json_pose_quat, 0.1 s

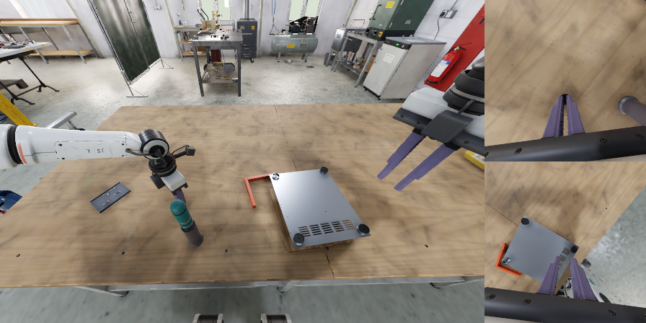R 370 -324 269, 0 0 -100, -87 -50 0, 24. L 469 224 24, 0 0 -100, -70 -71 0, 8. Base. Head 0 45. Camera 151 0 539, 71 0 -71, 0 -100 0
{"right": {"position": [0.370, -0.324, 0.269], "rotation": [0.000, -0.866, 0.500, -0.001], "gripper": 0.024}, "left": {"position": [0.469, 0.224, 0.024], "rotation": [0.002, -0.925, 0.380, 0.000], "gripper": 0.008}, "base": [0.000, 0.000, 0.000], "head": [0.000, 0.787]}

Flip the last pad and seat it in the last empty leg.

{"right": {"position": [0.372, -0.304, 0.270], "rotation": [0.033, -0.862, 0.506, 0.018], "gripper": 0.034}, "left": {"position": [0.469, 0.224, 0.040], "rotation": [0.000, -0.925, 0.380, -0.001], "gripper": 0.000}}
